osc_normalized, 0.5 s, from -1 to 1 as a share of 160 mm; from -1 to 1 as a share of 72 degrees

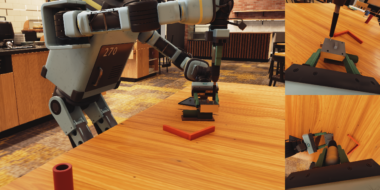R 573 -11 237, -1 -1 -100, 52 -85 0, 32. L 536 25 53, 38 -79 -47, -90 -44 1, 70. Base. Camera 853 -1081 369, -48 85 -24, 87 49 -1

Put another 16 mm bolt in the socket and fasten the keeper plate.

[0.006, 0.009, 0.010, 0.000, 0.000, 0.000, 1.00, 0.000, 0.000, 0.000, 0.000, 0.000, 0.000, -0.08, 0.000, 0.000, 0.000]
